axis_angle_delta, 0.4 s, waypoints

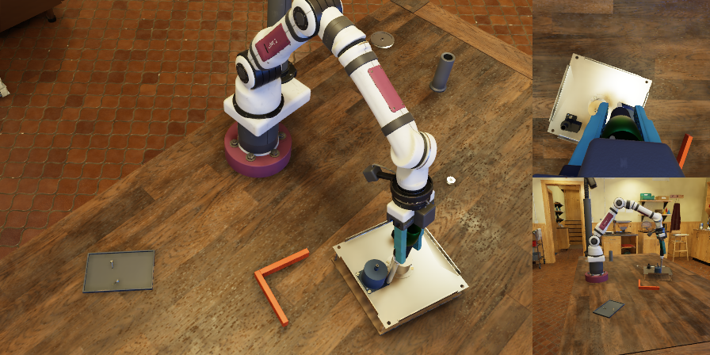R 487 -81 963, 24 -2 -97, -7 -100 0, 34. Camera 673 -657 1880, -42 44 -79, 70 71 2

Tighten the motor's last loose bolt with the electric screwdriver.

position: 0.0 0.0 -0.6; rotation: -0.04 -1.00 -0.06 0.9; gripper: 2.4
